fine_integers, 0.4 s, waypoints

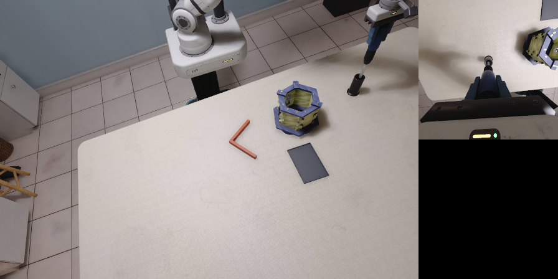R 450 582 272, 4 1 -100, 1 -100 -1, 34. Base. Camera 1062 -42 937, -53 -2 -85, 23 96 -17
44973,58235,27240,-31346,-143,-624,3405,0,0,0

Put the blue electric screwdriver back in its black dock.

44847,58254,22109,-31355,-143,-644,1968,-2,4,4
